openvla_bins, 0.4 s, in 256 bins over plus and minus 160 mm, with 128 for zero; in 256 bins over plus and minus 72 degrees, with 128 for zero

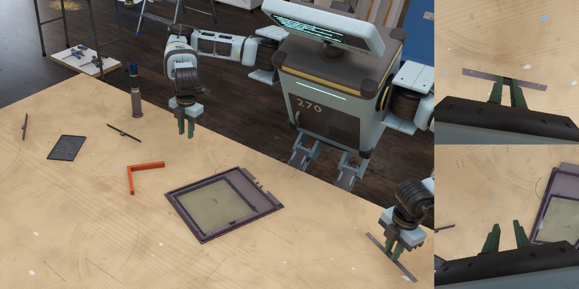R -106 -40 1490, -4 81 59, 81 37 -45, 29. L 476 294 1183, -3 80 60, 45 55 -70, 17. Base. Camera 989, 4 -80 -59

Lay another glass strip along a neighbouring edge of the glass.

128 128 128 128 128 128 66 70 101 161 128 127 127 0 128 128 128
